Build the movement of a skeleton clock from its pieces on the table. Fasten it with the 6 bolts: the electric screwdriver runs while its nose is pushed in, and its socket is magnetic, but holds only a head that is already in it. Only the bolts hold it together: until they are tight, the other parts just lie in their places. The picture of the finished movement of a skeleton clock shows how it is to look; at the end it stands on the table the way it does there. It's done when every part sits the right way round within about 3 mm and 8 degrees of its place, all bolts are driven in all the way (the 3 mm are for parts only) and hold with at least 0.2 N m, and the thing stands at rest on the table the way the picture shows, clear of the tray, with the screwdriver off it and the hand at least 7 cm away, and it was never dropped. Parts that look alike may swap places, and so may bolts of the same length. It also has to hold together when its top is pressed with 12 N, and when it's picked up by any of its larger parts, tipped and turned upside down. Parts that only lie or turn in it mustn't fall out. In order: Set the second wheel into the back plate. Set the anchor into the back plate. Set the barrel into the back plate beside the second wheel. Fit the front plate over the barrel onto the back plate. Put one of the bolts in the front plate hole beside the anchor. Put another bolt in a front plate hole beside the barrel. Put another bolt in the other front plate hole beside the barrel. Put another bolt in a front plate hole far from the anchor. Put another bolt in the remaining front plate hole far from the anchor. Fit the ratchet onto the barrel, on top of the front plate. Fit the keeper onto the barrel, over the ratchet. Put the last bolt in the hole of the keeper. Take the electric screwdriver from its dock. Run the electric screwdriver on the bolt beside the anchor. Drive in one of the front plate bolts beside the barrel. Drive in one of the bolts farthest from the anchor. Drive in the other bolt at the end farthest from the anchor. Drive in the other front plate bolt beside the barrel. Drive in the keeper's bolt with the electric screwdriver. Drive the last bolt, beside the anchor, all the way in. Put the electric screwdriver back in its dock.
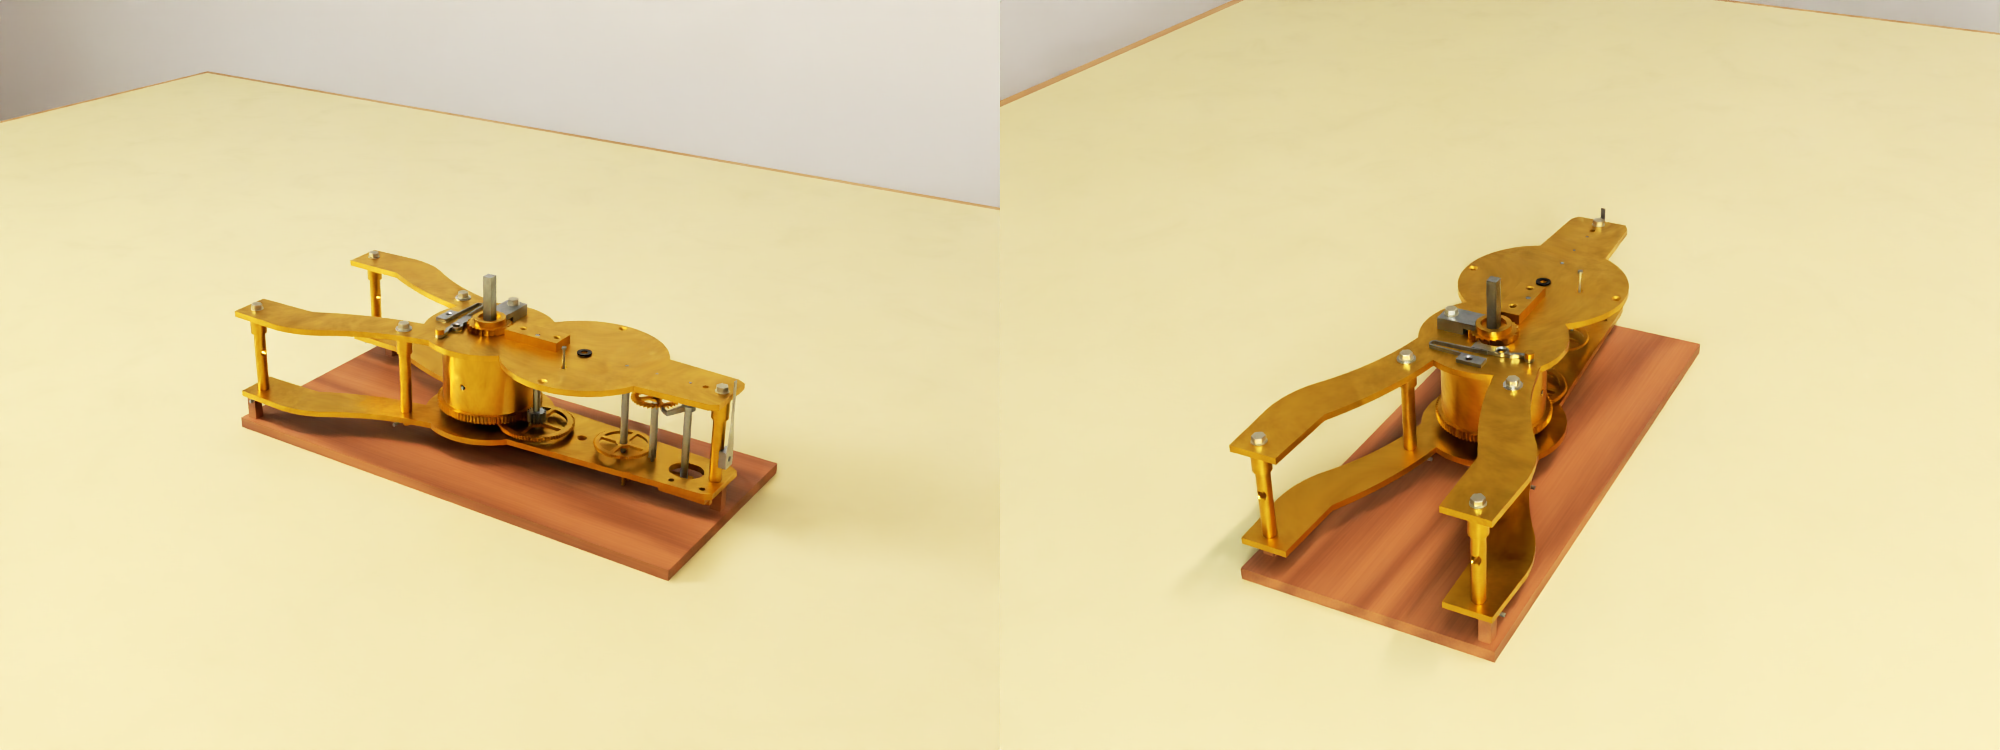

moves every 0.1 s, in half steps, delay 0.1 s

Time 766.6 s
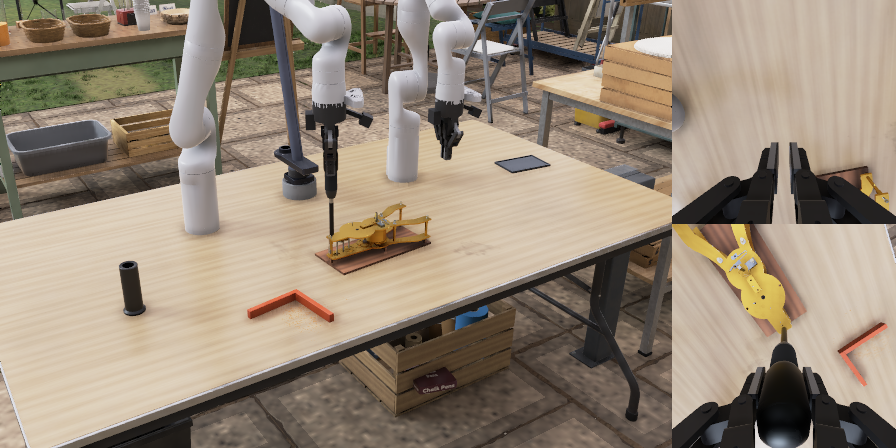C526 R497656647500600496504496400034e435544688 L572675726498600498537499407010e553541777

R499516502
hold
R499510502
R499512502
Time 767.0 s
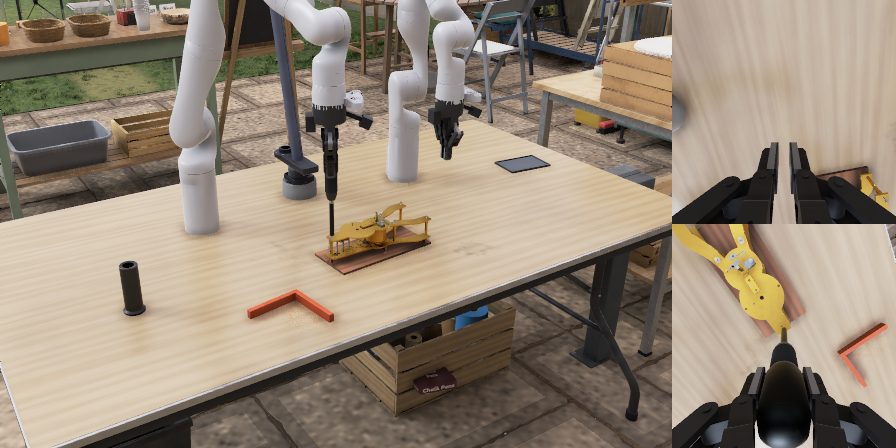C526 R497657647500600495504495400034e435544688 L572675726498600498537499407010e553541777

hold
hold
R505512507
R504510505
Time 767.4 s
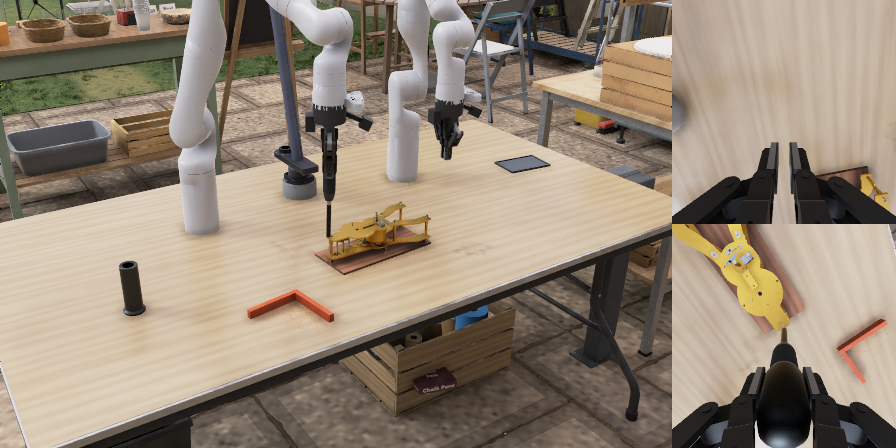C526 R497657646497600495504495400034e437545688 L572675726498600498537499407010e553541777

hold
hold
hold
R503510504
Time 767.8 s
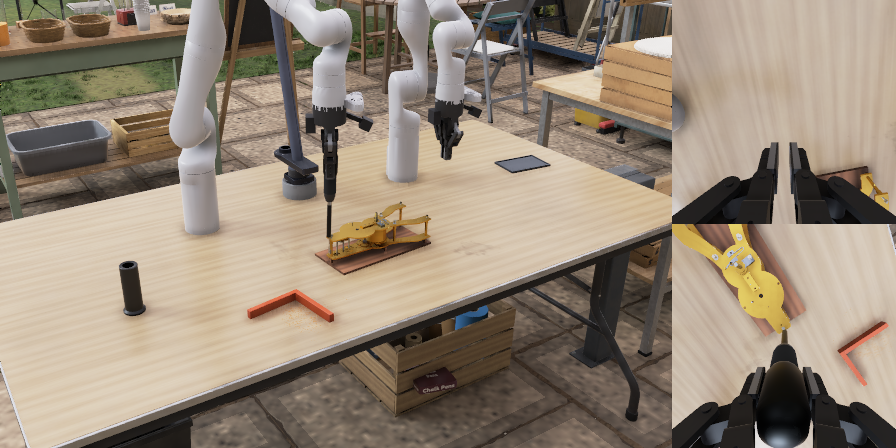C526 R497657647499600495504496400034e436545688 L572675726498600498537499407010e553541777

R500512504
hold
hold
R499512502
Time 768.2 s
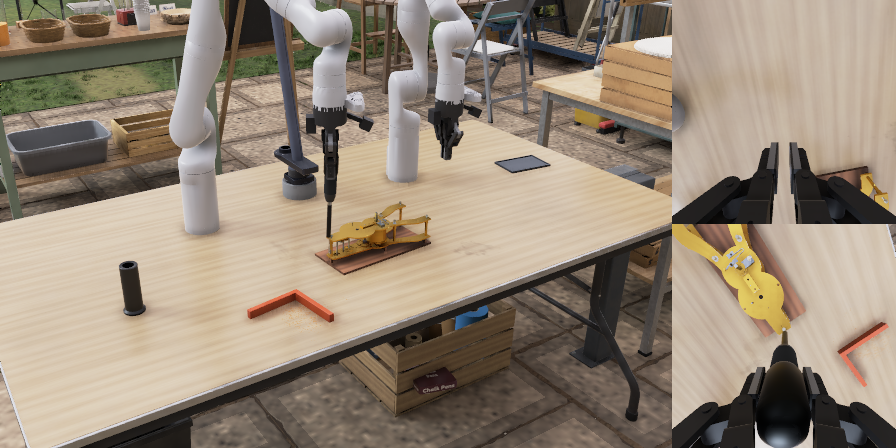C526 R497658647499600495504495400034e436545688 L572675726498600498537499407010e553541777

hold
hold
R498514504
hold
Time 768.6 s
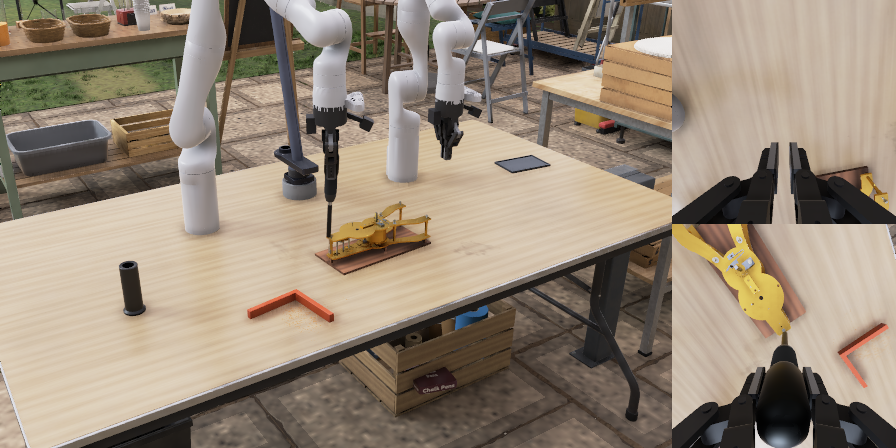C526 R498658647500600496504496400034e436545688 L572675726498600498537499407010e553541777

hold
hold
hold
hold
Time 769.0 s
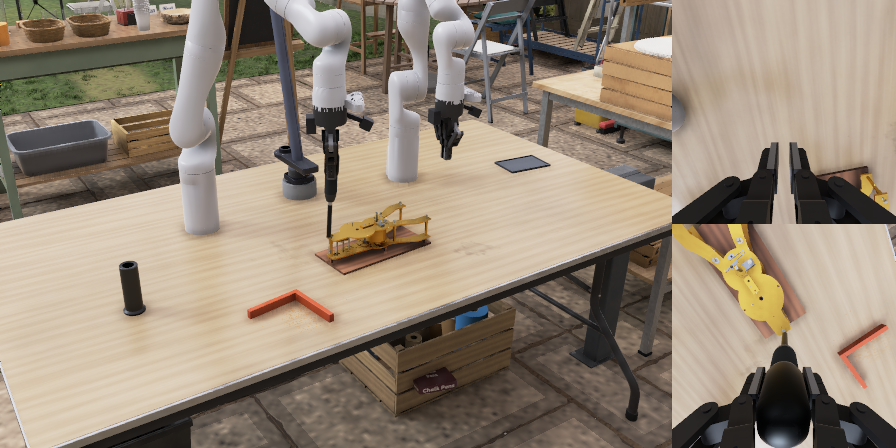C526 R498658647500600495504495400034e436545688 L572675726498600498537499407010e553541777

hold
hold
hold
R496512503
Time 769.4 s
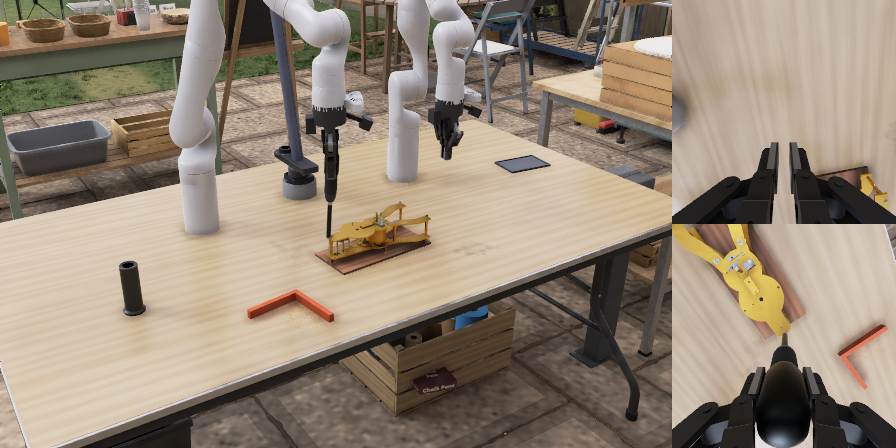C526 R498658647501600495504495400034e435544688 L572675726498600498537499407010e553541777

hold
hold
hold
R495514502
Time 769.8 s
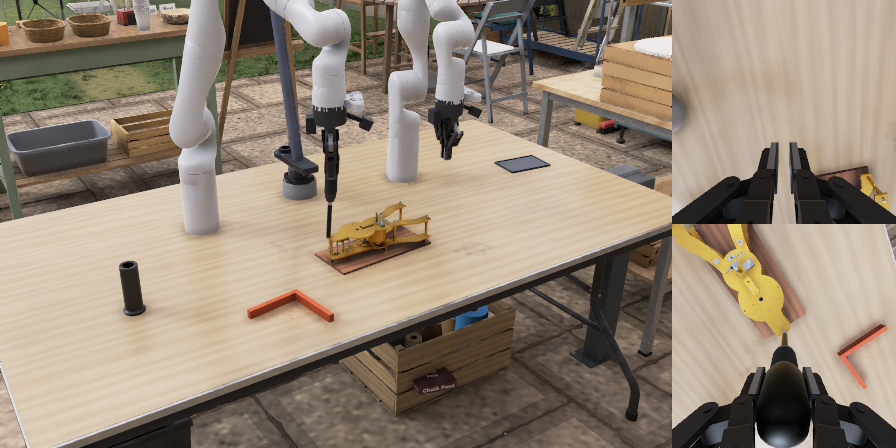C526 R498658647500600495504495400034e435544688 L572675726498600498537499407010e553541777

hold
hold
hold
hold
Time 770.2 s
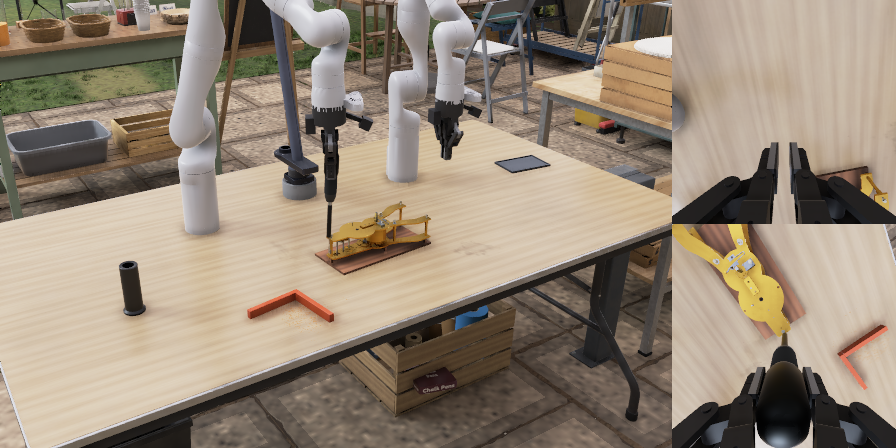C526 R498658647501600495504495400034e435544688 L572675726498600498537499407010e553541777

hold
hold
R496516503
hold
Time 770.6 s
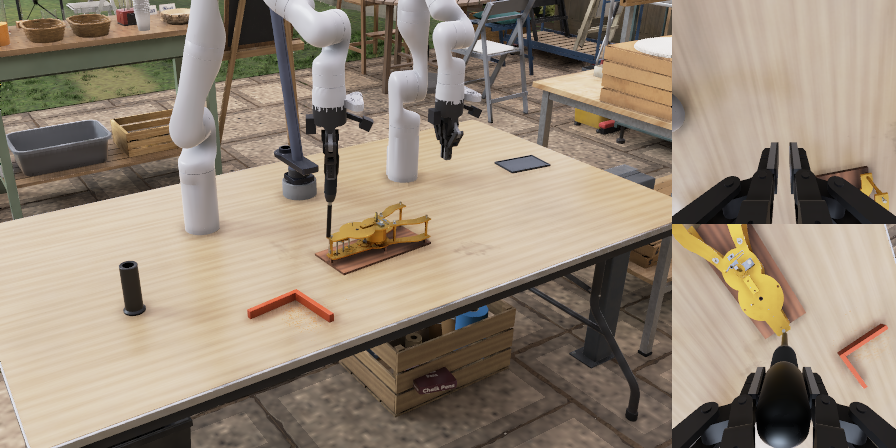C526 R498658647500600495504495400034e436545688 L572675726498600498537499407010e553541777

R496514503
hold
hold
hold
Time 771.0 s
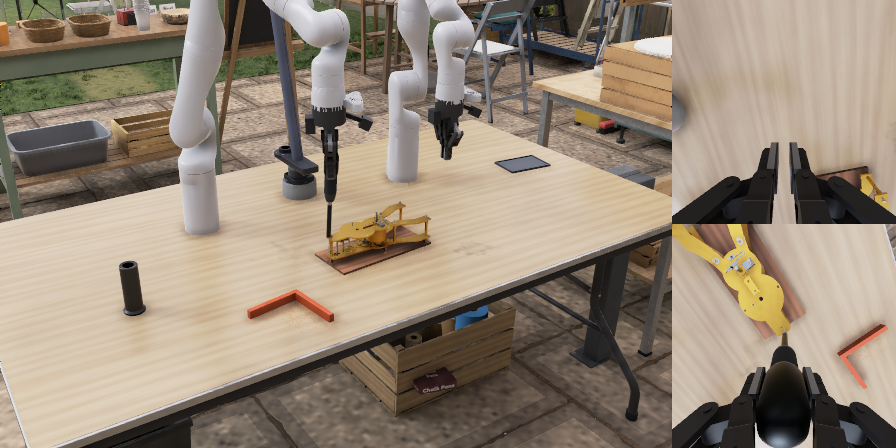C526 R498658647500600495504495400034e435545688 L572675726498600498537499407010e553541777

hold
hold
R496512503
hold
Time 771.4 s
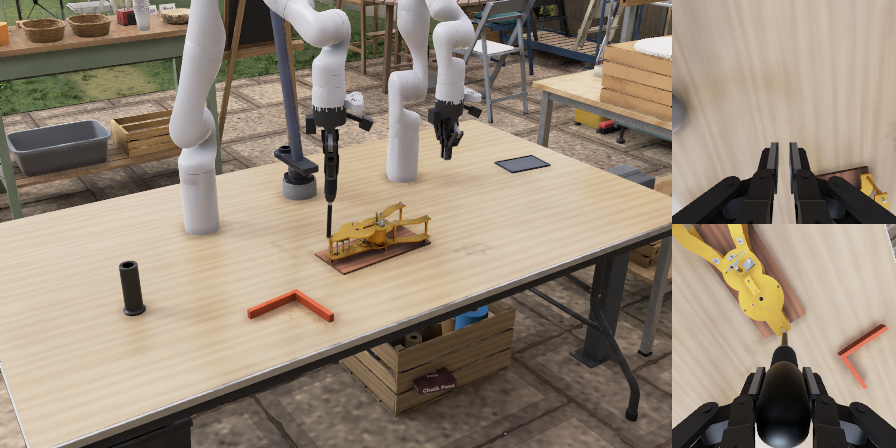C526 R498658647500600495504495400034e435544688 L572675726498600498537499407010e553541777

hold
hold
R498514504
hold
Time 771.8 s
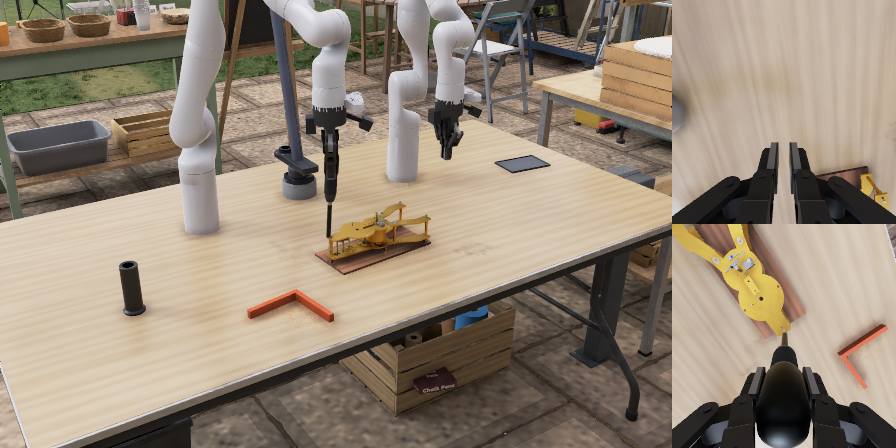C526 R498658647500600495504495400034e435544688 L572675726498600498537499407010e553541777

R498516504
R496516503
hold
hold
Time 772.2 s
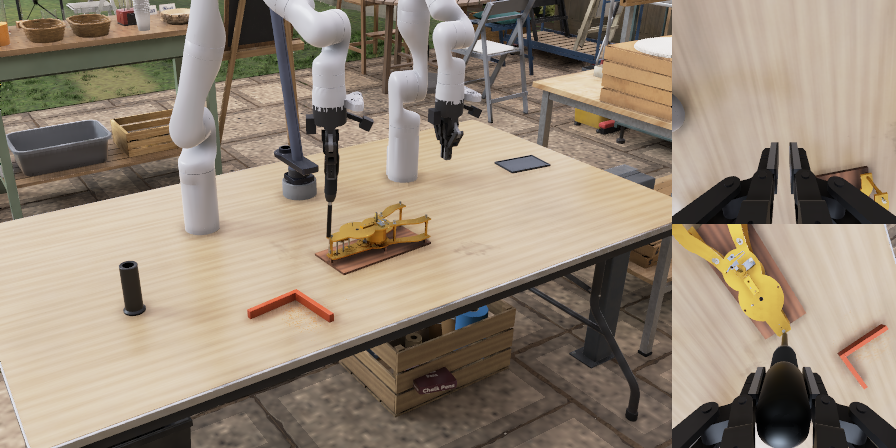C526 R498658647500600495504495400034e436545688 L572675726498600498537499407010e553541777

hold
hold
hold
hold
